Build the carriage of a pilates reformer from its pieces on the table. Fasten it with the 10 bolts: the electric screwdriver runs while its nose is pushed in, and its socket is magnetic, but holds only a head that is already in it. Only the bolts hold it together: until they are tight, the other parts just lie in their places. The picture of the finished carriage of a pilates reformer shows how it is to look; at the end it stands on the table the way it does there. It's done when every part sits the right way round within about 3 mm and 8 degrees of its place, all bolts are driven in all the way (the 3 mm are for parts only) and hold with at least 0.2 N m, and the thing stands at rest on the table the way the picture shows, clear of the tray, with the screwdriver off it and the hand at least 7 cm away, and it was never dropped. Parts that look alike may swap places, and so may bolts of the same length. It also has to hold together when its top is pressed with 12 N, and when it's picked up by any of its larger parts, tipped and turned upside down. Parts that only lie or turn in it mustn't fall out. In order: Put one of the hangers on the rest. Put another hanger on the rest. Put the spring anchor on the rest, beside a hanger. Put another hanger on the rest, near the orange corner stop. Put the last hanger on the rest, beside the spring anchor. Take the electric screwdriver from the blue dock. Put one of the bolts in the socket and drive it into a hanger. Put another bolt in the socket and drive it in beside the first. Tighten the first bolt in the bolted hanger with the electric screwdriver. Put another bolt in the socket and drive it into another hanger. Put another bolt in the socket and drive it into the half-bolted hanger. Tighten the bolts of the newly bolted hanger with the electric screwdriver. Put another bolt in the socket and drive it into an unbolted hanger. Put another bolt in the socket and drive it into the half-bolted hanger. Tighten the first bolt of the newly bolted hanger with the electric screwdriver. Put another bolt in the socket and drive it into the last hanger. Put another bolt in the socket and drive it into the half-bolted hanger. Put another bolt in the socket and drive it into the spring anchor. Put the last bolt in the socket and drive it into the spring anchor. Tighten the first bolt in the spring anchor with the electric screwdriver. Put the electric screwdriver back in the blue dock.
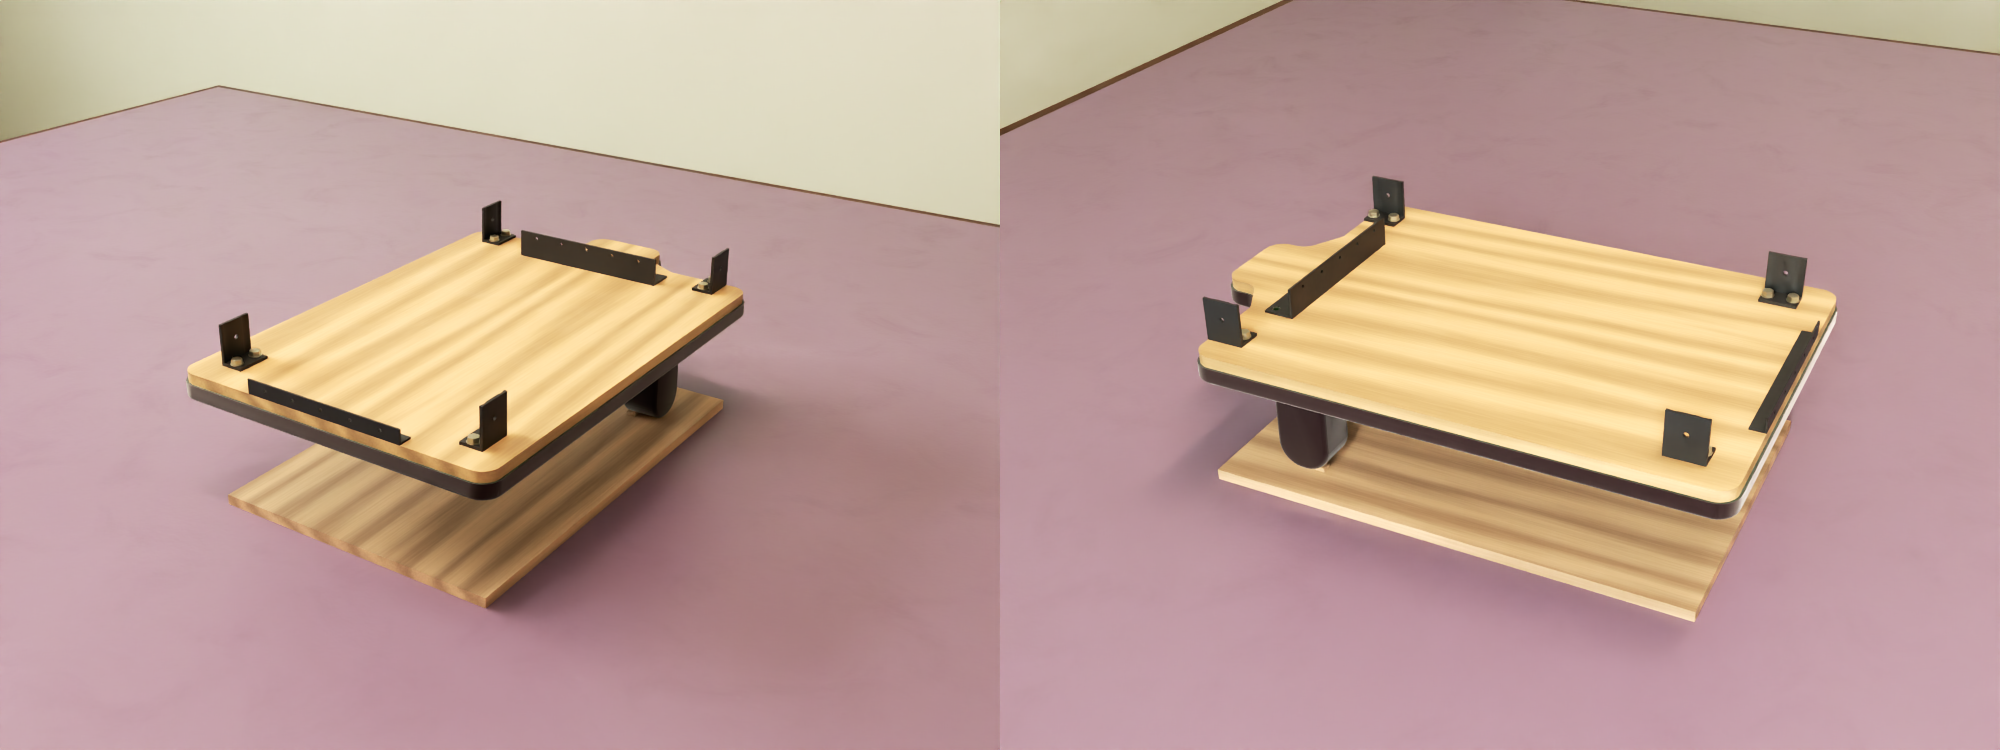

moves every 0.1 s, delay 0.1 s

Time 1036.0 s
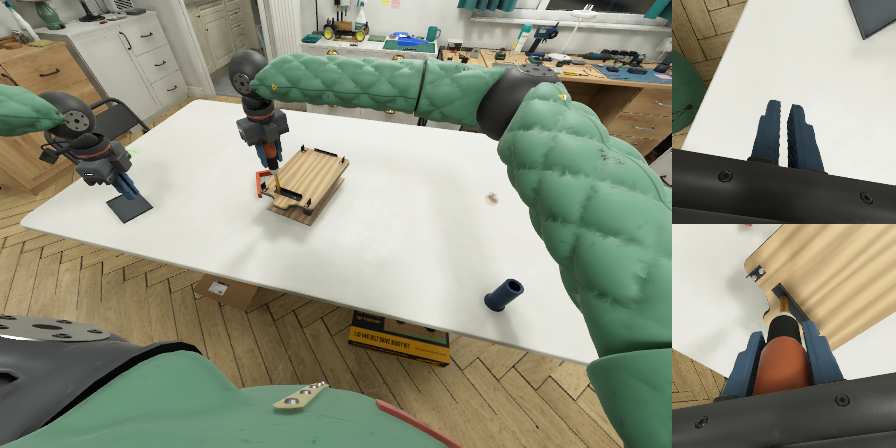C550 R456598392500600503579498561034e577541352 L363611372499600500491500600008e319495268

hold
hold
R500503499
R500508499
R500504499
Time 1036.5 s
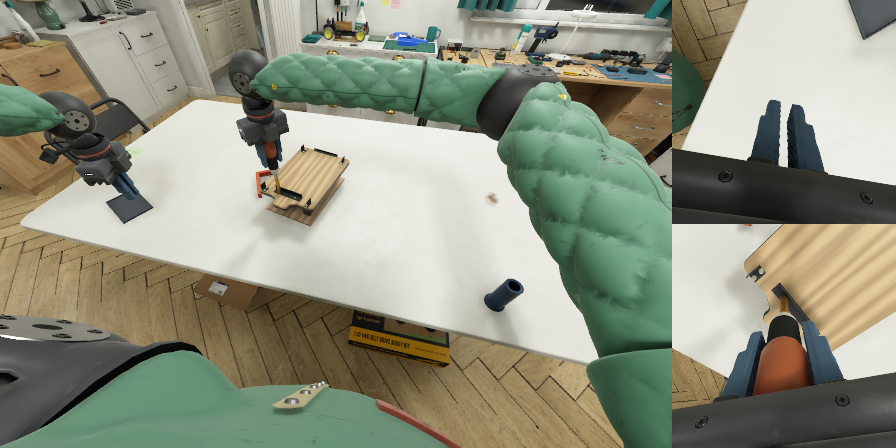C550 R456598393500600503579498561034e576542352 L363611372499600500491500600008e319495268

R499495499500501500500
R499494499500502500500
R500495499501502500500
R501496498501503501500
R501496498501504501500
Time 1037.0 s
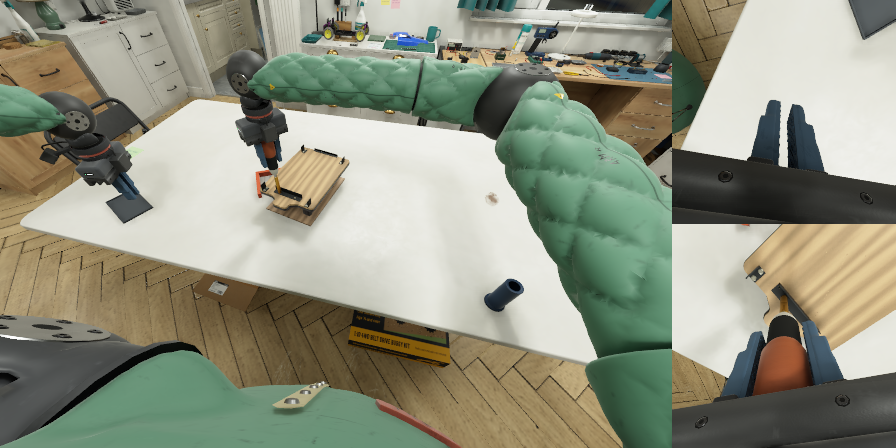C550 R455598393502600502580497559034e575541352 L363611372499600500491500600008e319495268

R501496498500503501500
R501497499500503501500
R501497499500503500500
hold
hold
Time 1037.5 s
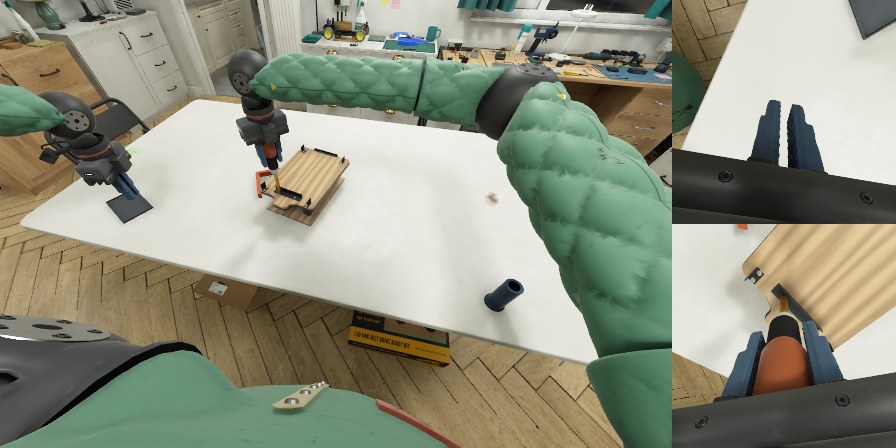C550 R455598393501600503584498555034e576541352 L363611372499600500491500600008e319495268

hold
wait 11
R501501499
R501507499
R501507499
R501499499
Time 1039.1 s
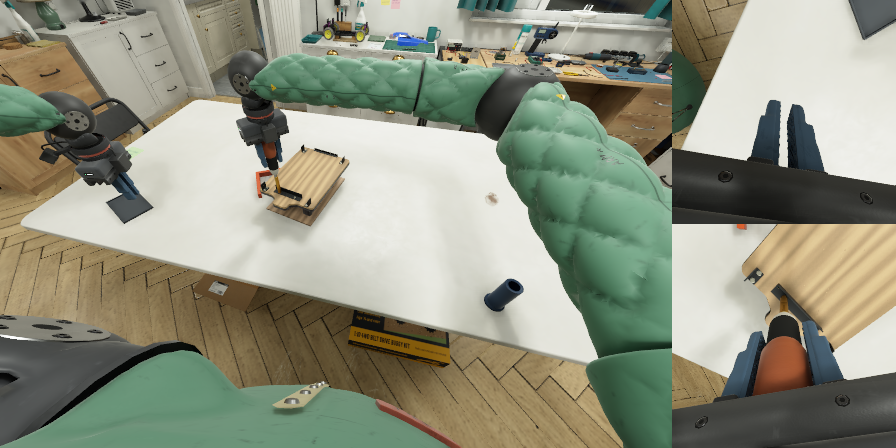C550 R455599393501600503584498554034e576542352 L363611372499600500491500600008e319495269

hold
hold
hold
hold
hold
